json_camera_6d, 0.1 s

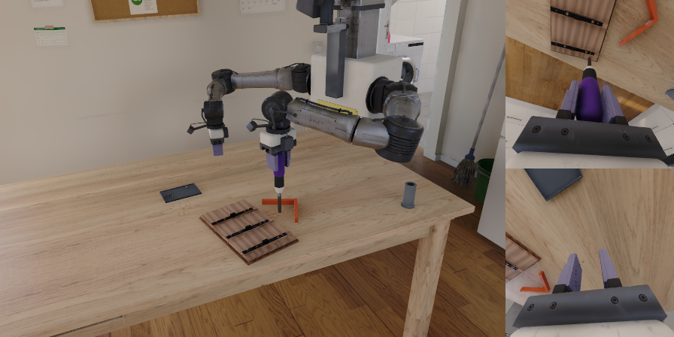R -143 -73 1601, 5 90 44, -17 -42 89, 32. L 76 -15 1154, 4 90 44, 79 -29 53, 34. Base. Camera 763, -4 -90 -43
{"right": {"position": [-0.143, -0.073, 1.601], "rotation": [-0.984, 0.118, -0.136, -0.174, -0.422, 0.890], "gripper": 0.032}, "left": {"position": [0.076, -0.015, 1.154], "rotation": [-0.608, -0.327, 0.724, 0.793, -0.294, 0.533], "gripper": 0.034}, "base": [0.000, 0.000, 0.000]}

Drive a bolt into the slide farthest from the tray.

{"right": {"position": [-0.148, -0.071, 1.599], "rotation": [-0.984, 0.111, -0.140, -0.174, -0.418, 0.892], "gripper": 0.028}, "left": {"position": [0.075, -0.017, 1.154], "rotation": [-0.608, -0.327, 0.724, 0.793, -0.294, 0.533], "gripper": 0.001}, "base": [0.000, 0.000, 0.000]}
